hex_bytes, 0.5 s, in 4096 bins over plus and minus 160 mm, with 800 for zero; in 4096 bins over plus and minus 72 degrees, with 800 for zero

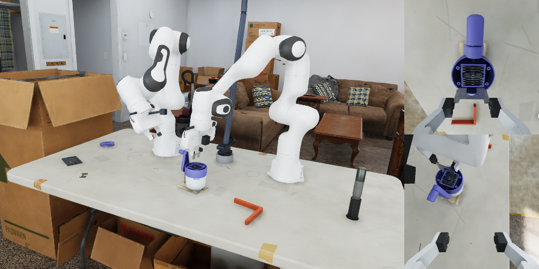R -190 405 1325, 55 80 -25, -32 -8 -94, 64. L -4 473 1334, -8 100 5, 61 1 79, 49. Camera 662, 1 28 96, 100 -4 0

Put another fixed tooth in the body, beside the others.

2A77E779D82C71E76B3257F782097A7F57E480B855
